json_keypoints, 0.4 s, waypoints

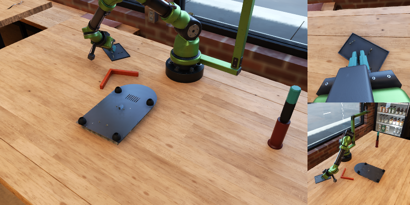R 62 -377 30, -69 -17 -71, -24 97 0, 11. Camera 968 527 720, -63 -45 -63, -58 81 0
{"arm": {"points": [144.7, -357.5, 114.9, 66.1, -392.4, 29.9, 58.8, -362.2, 29.9]}}

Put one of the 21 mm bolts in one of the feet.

{"arm": {"points": [145.8, -357.4, 106.8, 67.2, -392.5, 21.8, 59.8, -362.2, 21.8]}}
